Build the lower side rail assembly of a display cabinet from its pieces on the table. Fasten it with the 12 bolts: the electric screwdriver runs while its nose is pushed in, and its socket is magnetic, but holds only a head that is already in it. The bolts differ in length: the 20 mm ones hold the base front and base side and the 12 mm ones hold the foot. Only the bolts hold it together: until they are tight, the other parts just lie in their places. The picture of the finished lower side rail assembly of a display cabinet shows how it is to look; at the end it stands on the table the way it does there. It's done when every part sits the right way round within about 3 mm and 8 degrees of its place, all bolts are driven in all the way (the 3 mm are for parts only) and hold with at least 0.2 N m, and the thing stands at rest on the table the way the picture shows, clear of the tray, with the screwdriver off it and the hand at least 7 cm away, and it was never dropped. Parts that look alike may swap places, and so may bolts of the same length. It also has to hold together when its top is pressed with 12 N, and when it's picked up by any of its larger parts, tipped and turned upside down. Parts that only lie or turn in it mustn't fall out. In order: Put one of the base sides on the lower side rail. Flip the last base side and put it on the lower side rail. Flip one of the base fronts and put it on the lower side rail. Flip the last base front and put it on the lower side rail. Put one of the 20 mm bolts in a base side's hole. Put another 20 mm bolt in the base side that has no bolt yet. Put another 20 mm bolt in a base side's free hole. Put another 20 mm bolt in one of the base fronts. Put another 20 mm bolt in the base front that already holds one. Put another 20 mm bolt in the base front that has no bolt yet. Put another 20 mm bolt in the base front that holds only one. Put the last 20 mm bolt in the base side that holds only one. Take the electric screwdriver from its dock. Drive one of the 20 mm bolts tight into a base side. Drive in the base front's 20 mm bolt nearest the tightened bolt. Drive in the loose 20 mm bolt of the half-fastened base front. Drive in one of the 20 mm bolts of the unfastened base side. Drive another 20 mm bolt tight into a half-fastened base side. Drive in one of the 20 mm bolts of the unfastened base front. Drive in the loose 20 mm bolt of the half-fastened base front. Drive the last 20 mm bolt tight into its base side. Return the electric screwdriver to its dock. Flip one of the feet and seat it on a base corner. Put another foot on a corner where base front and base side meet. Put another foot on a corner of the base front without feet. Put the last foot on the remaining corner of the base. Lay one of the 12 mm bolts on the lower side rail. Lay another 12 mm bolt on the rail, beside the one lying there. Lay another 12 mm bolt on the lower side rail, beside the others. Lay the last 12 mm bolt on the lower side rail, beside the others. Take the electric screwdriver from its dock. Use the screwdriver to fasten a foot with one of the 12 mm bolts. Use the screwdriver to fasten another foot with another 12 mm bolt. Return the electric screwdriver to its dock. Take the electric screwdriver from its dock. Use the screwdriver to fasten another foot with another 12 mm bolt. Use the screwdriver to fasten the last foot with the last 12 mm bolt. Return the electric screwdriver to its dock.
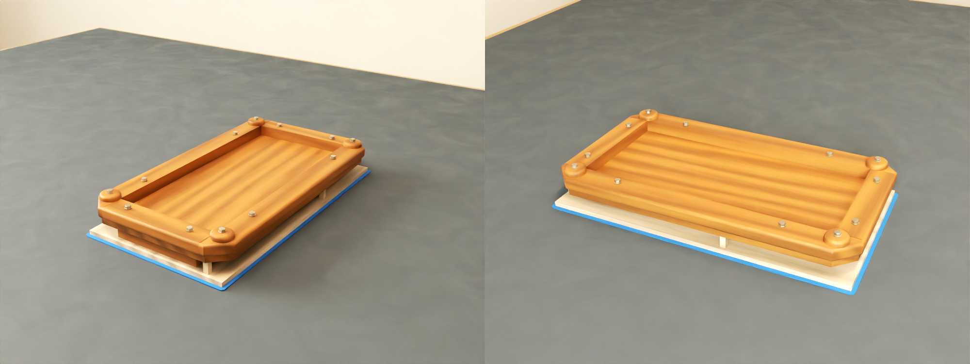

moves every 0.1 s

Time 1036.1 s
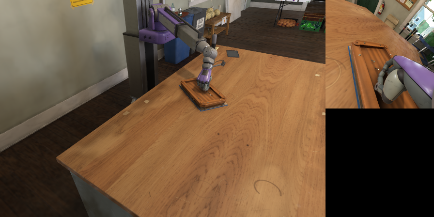C535 R565664535509599495451500413000t518542603i520554602m507533570r493529564l483531557e560610586

Rt500499500r499500500
Rt500499500i500502500r499500500
Rt500497501i499504502m500501508r500500503l500500506
Rt500497501m500501511r500501510l500500505
